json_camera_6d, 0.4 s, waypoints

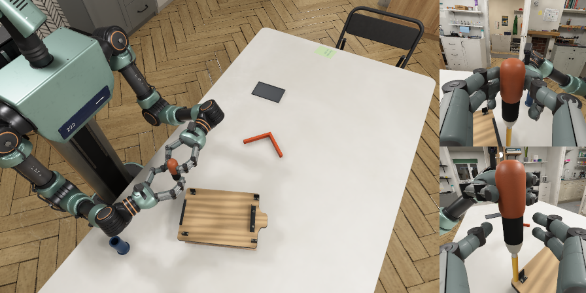R -149 92 949, 76 -56 34, 65 62 -44, 56, tips 0 -37 145, 12 36 147, -12 36 147. L -144 59 913, -50 75 -43, -87 -40 30, 27, tips 0 22 145, 12 -23 146, -12 -23 146. Base. Camera 1088, -5 -56 -83
{"right": {"position": [-0.149, 0.092, 0.949], "rotation": [-0.039, -0.553, -0.832, 0.653, 0.617, -0.440], "gripper": 0.056, "thumb": [0.000, -0.037, 0.145], "index": [0.012, 0.036, 0.147], "middle": [-0.012, 0.036, 0.147]}, "left": {"position": [-0.144, 0.059, 0.913], "rotation": [-0.056, -0.522, -0.851, -0.866, -0.399, 0.302], "gripper": 0.027, "thumb": [0.000, 0.022, 0.145], "index": [0.012, -0.023, 0.146], "middle": [-0.012, -0.023, 0.146]}, "base": [0.000, 0.000, 0.000]}

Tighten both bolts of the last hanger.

{"right": {"position": [-0.157, 0.095, 0.945], "rotation": [-0.043, -0.551, -0.833, 0.652, 0.616, -0.441], "gripper": 0.056, "thumb": [0.000, -0.037, 0.146], "index": [0.012, 0.036, 0.147], "middle": [-0.012, 0.036, 0.147]}, "left": {"position": [-0.153, 0.061, 0.909], "rotation": [-0.062, -0.520, -0.852, -0.866, -0.397, 0.305], "gripper": 0.013, "thumb": [0.000, -0.011, 0.128], "index": [0.012, 0.003, 0.136], "middle": [-0.012, 0.004, 0.135]}, "base": [-0.053, -0.064, -0.002]}
